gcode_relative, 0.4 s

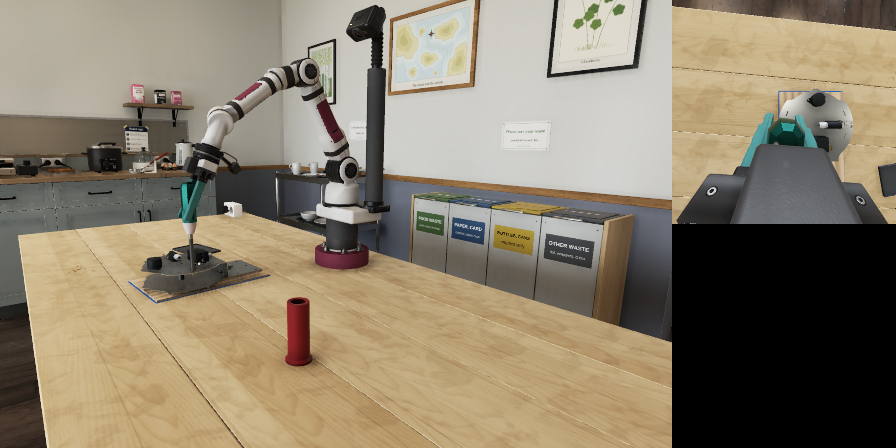R 483 4 200, 40 0 -91, 0 -100 0, 31. Camera 809 1027 377, -60 -78 -19, -80 61 1

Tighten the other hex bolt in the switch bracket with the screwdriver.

G91 G1 X0.9 Y-0.4 Z-5.7 A0.0 B0.0 C0.0 S0.2
